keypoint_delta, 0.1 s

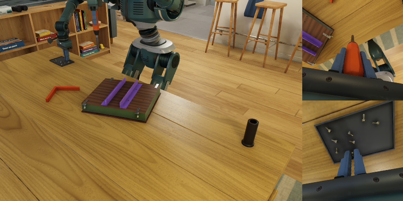R -554 639 1572, 0 100 0, -72 0 69, 8. L -289 340 1332, 0 100 0, -13 0 99, 30. Base. Camera 661, 0 52 85, 100 0 0

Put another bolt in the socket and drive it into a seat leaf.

R499505500503500496497500503 L500499500504500471496500529 B500500500
